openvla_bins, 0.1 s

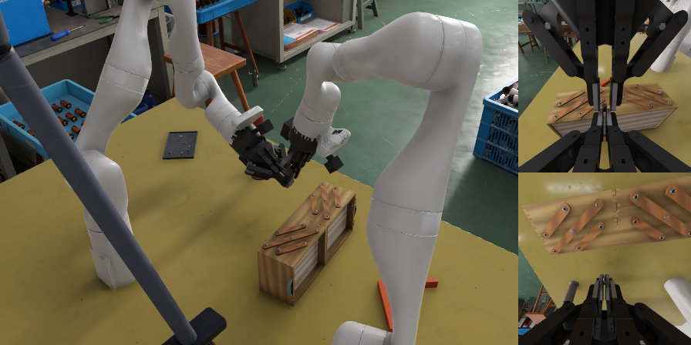R 77 -3 1216, -20 64 75, -67 46 -58, 13. L 56 11 1252, 68 69 -24, -67 46 -58, 3. Camera 945, -4 -80 -60

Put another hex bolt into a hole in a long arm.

128 128 129 128 128 128 39 128 128 128 128 128 128 11
